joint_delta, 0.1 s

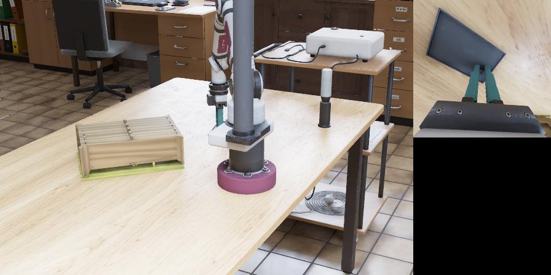R joints 51 45 104 -9 36 -100, 257 -311 775, 0 0 -100, -65 76 0, 12. Camera -715 1460 1517, 47 -81 -35, -87 -49 -2

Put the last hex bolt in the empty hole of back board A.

R500500500500500500488
